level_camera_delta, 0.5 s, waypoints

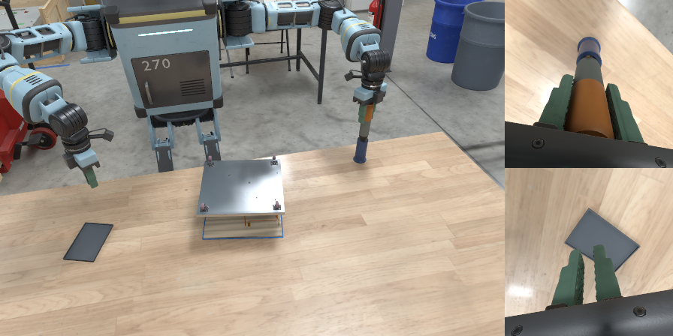R -496 734 886, 0 100 0, 66 0 -75, 12. L 366 743 1201, -1 100 1, 81 0 59, 34. Base. Camera 927, -2 62 78, 100 4 0

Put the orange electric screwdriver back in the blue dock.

R500500500 L499505501500500500467 B500500500
